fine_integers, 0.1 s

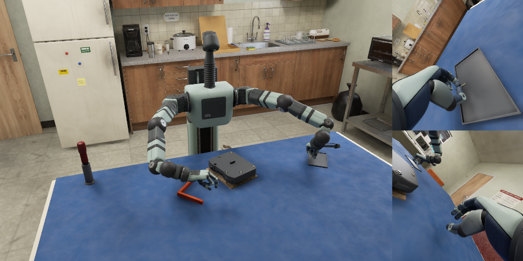R 645 -174 861, 22 54 -81, 30 75 59, 18, tips 13 24 105, 20 55 105, 5 54 106, -8 34 56. L 460 453 777, 0 1 -100, 96 -27 0, 0, tips 15 -34 89, 16 -46 91, 6 -37 56, -9 -35 50. Base. Camera 1586 -473 1615, -87 22 -44, 26 97 -3
64530,-17392,86114,5430,28317,9170,1827,1269,2371,10455,2022,5477,10516,539,5438,10572,-842,3374,5561,45976,45254,77720,-24957,-18977,-55,0,1496,-3379,8939,1601,-4581,9094,578,-3724,5598,-882,-3487,4964,0,0,0

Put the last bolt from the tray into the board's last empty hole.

64516,-17422,86125,5436,28308,9181,1822,1278,2346,10463,2051,5491,10537,537,5509,10552,-874,3374,5590,45890,45190,80878,-24949,-18987,-42,0,1596,-3828,8739,1699,-4133,8895,578,-3723,5497,-880,-3488,4887,-20,17,3
